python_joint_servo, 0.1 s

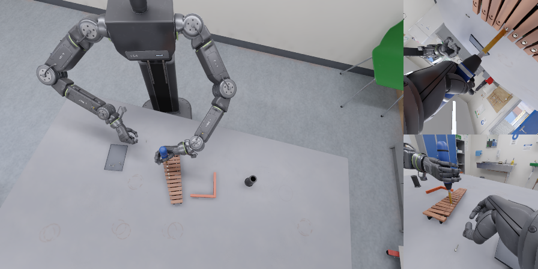R joints 27 56 -69 116 3 -23 98, 432 -94 99, 6 65 -76, 99 6 13, 3, tips 15 28 91, 15 51 92, 6 37 62, -8 34 55, -18 33 50. L joints 47 33 -68 71 -37 41 -12, 588 27 158, 74 -66 -12, 67 72 21, 0, tips 14 -48 101, 18 -59 104, 4 -34 103, -10 -49 102, -23 -47 90. Torso joints 776. Base. Camera 873 156 1137, -39 8 -92, 8 100 5
right.servo_j([0.470, 0.984, -1.207, 2.026, 0.053, -0.409, 1.717])
right.gripper.move(0.003)
right.move_thumb(0.015, 0.028, 0.091)
right.move_index(0.015, 0.051, 0.092)
right.move_middle(0.006, 0.037, 0.062)
right.move_ring(-0.008, 0.034, 0.055)
right.move_little(-0.018, 0.033, 0.050)
left.servo_j([0.826, 0.568, -1.185, 1.247, -0.638, 0.717, -0.213])
left.gripper.move(0.000)
left.move_thumb(0.014, -0.048, 0.101)
left.move_index(0.018, -0.059, 0.104)
left.move_middle(0.004, -0.034, 0.103)
left.move_ring(-0.010, -0.049, 0.102)
left.move_little(-0.023, -0.047, 0.090)
torso.move(0.776)
base.move(0.000, 0.000, 0.000)

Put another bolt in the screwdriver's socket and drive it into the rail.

right.servo_j([0.469, 0.984, -1.206, 2.027, 0.052, -0.409, 1.718])
right.move_middle(0.005, 0.037, 0.062)
left.servo_j([0.825, 0.568, -1.188, 1.247, -0.639, 0.716, -0.211])
left.move_thumb(0.013, -0.060, 0.095)
left.move_index(0.019, -0.056, 0.104)
left.move_middle(0.004, -0.030, 0.100)
